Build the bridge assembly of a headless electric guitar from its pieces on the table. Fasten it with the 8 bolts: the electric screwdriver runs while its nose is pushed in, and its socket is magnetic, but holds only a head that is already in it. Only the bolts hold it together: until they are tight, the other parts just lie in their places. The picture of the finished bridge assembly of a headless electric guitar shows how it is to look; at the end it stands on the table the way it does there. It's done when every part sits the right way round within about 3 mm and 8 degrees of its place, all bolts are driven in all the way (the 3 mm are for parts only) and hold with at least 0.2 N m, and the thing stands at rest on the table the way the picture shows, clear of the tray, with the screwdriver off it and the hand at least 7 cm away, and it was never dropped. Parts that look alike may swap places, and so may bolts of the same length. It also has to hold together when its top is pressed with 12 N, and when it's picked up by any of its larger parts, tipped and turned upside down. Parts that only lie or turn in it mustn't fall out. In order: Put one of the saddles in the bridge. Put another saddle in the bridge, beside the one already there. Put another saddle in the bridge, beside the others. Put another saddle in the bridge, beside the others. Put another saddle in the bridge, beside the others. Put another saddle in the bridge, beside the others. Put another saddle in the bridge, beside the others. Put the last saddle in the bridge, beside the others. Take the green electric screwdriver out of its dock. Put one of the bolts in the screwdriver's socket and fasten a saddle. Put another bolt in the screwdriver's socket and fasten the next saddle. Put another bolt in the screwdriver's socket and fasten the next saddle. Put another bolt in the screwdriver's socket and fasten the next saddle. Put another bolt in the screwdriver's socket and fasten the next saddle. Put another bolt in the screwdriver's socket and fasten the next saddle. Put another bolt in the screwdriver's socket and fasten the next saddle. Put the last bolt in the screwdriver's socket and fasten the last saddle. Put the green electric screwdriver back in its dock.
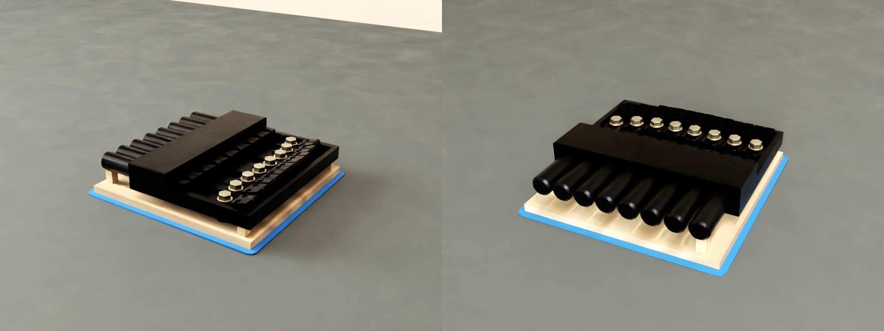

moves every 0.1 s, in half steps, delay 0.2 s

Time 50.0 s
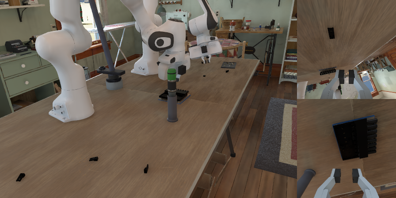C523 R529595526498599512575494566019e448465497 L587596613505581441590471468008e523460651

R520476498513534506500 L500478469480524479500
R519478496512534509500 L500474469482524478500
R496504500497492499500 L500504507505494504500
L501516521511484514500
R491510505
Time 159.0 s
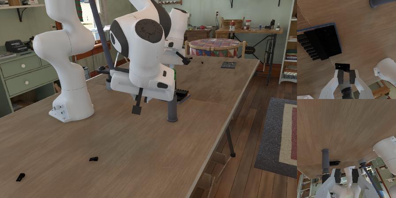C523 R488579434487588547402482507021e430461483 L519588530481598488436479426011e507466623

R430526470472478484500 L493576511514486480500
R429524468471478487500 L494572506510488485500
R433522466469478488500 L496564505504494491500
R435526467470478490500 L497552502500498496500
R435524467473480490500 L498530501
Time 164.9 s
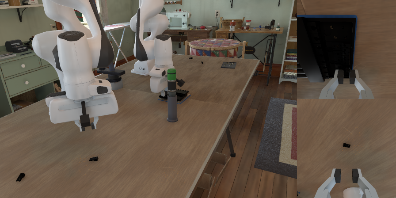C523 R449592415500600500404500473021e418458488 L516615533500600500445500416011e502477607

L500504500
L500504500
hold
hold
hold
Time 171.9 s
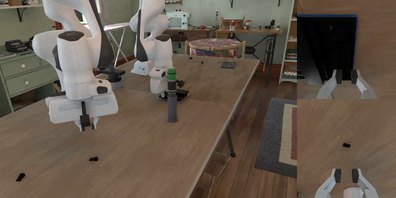C523 R449592414500600500404500472021e418458488 L516616533500600500445500416017e504478606

R497482464500472496500 L499456498
R497478464499466494500 L501444497
R495482468499464494500 L503448501
R493498474499462494500 L502466499
R494514483496462493500 L500488500501500502500
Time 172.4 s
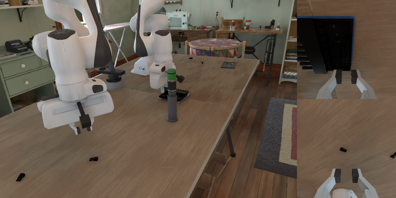C523 R448588405505600500414504450021e418459486 L516607533500600500445500416017e504472613

R495528499496464493500
R497532511496464493500
R500534519494462494500
R502534520494462494500
R502534520494464494500
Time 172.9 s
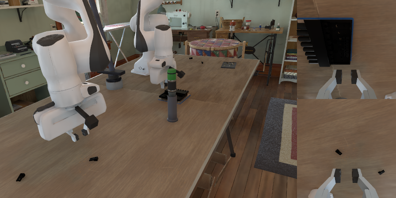C523 R446594404511599500437507423021e421460481 L516604533500600500445500416017e504471614

R501536521494464494500
R500536519494464494500
R501536518494464494500
R501536518494464494500
R502536520492464495500
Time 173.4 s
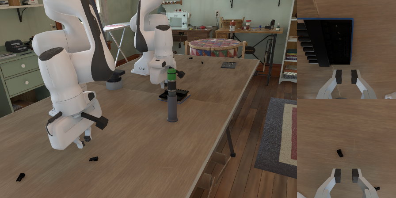C523 R447603409517599499468505405021e425463475 L516604533500600500445500416017e504471614

R502536520492468495500
R502538520495476496500
R504540514499486498500
R505538509500494500500
R503524505500498500500
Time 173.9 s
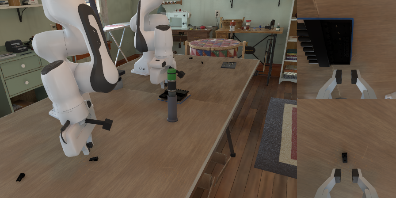C523 R447614414522598499496500400021e427467466 L516604533500600500445500416017e504471614

hold
hold
hold
hold
hold
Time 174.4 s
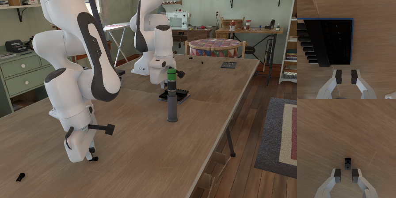C523 R448617415522598500497500400021e427469463 L516604533500600500445500416017e504471614

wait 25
R501506497
R501510495
R502512496
R501510497e493508485
R502508499
R503506501
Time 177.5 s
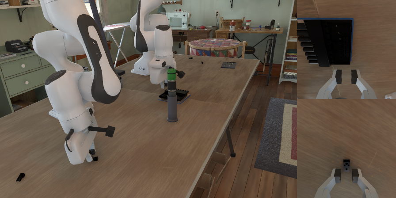C523 R448619414522598500497500400021e427471460 L516604533500600500445500416017e504471614

R503504501
R500504500
R500502500
R501502502
R501504502
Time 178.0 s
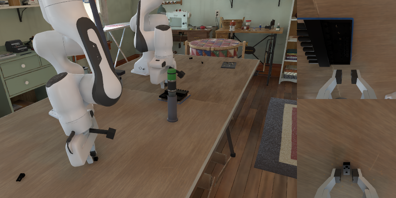C523 R448620414522598499497500400021e427472458 L516604533500600500445500416017e504471614

hold
hold
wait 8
R501500497
hold
hold
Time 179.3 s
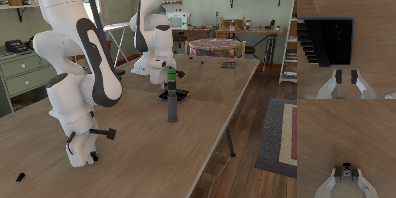C523 R449621414522598500497500400021e427473458 L516604533500600500445500416017e504471614

hold
R500498500500500500488
hold
R500500500
R500502500500500500495
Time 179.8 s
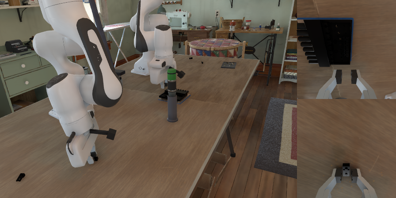C523 R449620414522598500497500400012e427472458 L516604533500600500445500416017e504471614

R500500500
hold
R500500500500500500504
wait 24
R501486502
R504464502502500499500
R513442502503496493500
R521432508507492489500
R532430514513490483500
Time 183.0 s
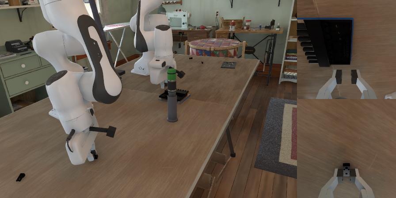C523 R449616414523597500498501400012e426468465 L516604533500600500445500416017e504471614

R538432517516486476500
R542434519518484473500
R543436521521484469500
R545438524520484467500
R549440527520484467500
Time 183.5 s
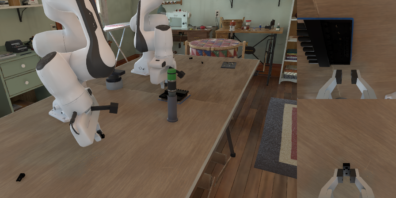C523 R460596419542589518512514402012e421460481 L516604533500600500445500416017e504471614

R554444528520484467500 L500486500
R555448525519486465500 L499466498498500501505
R556452527516486465500 L505444485492502507500
R558454526516486465500 L514430473489504513500
R558454530519488465500 L520426460484504519500
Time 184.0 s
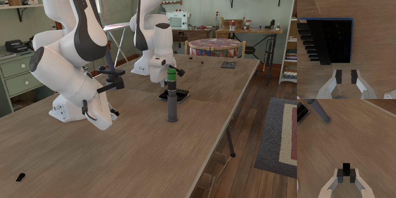C523 R472583426560571537529523407012e419459485 L516599533499600499445498416017e504469618

R558452530518488464500 L520428453477504523497
R558452530515490463500 L523434449476506526500
R557454529515490463500 L527436444474506527500
R558458530518490464500 L529440440472506527500
R561462531518490464500 L530444437472506527500
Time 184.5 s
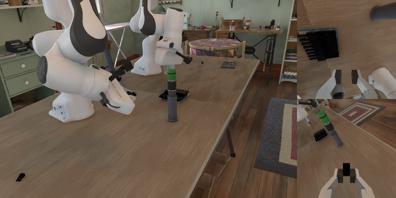C523 R488570434573544552547524415012e421460483 L522580521479596481444473422019e509466624

R562462533517492462500 L526446435472506527500
R563460534515494463500 L527444432472504527500
R563462534515494463500 L528444430472504527500
R561464535517494462500 L529446429472504527500
R559468537517496462500 L528450430470504528500
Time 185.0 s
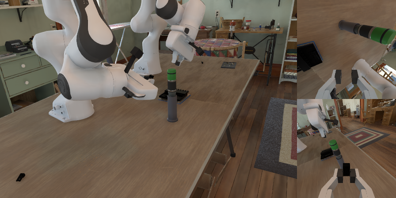C523 R504560443577512563561517422012e424462476 L529565504457581460450441436019e516469620

R561470535515496463500 L525450429469504526500
R559474537516498465500 L520454425469504526500
R554480535515498467500 L515458421469504526500
R543488532511500475500 L511466418472502524500e531552455
R534494529507500484500 L505470415474502523500
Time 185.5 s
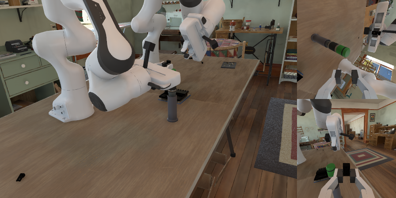C523 R519551453572478566568506427012e431468467 L535552484438555444464417458019e527478612

R519498516505502492500 L488480418478502518500
R509500506 L477494427484500512500
L465504442491498508500
L465514458496498505500
L477514477
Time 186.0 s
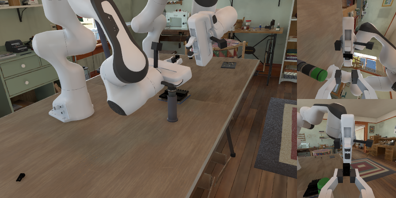C523 R525550458570468564569503427012e433469465 L533546463430533437477406476019e531492601

L489508490
hold
hold
hold
hold
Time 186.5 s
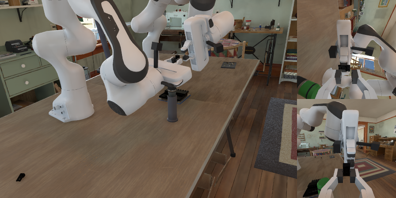C523 R525550458570468564569503427012e433469465 L530547459430531436479405477019e530495599

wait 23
L496500498
L488502496
L484502493
L487502494
L494502494
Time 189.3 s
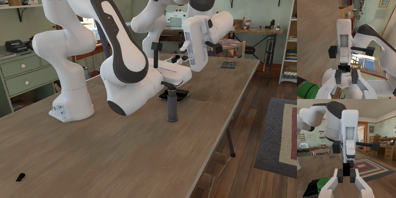C523 R525550458570468564569503427012e433469465 L528548458430532436479405476019e529495598

L497500495
L498500497
L498500497
hold
L499500498
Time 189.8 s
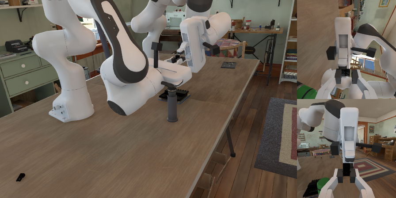C523 R525550458570468564569503427012e433469465 L526548457430532436479405476019e529496597

L499498498
hold
L497500499
hold
L499500498500500500489
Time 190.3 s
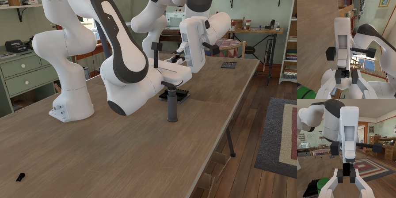C523 R525550458570468564569503427012e433469465 L526548457430532436479405476019e529496597

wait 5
L500500500500500500496
hold
hold
hold
hold
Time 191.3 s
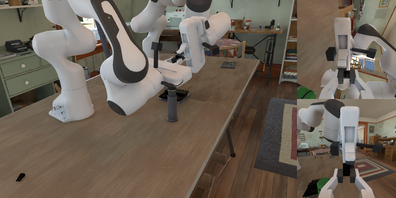C523 R525550458570468564569503427012e433469465 L526548456430532436479405476011e529496597

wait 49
R500500500500500500514
R500500500500500500509
hold
hold
hold
hold
hold
